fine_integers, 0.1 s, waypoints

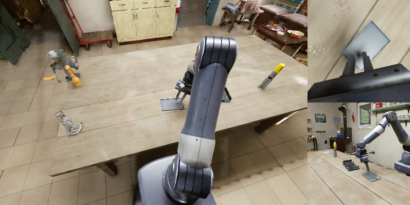R 490 -161 50, -11 30 -95, 62 76 17, 23. Base. Camera 15 134 689, 60 -16 -78, -25 -97 0
49025,-16069,4955,-9461,-27581,-3722,2269,0,0,0

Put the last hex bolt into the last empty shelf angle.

48986,-16105,4800,-12805,-24153,-6251,2269,-1,-14,1
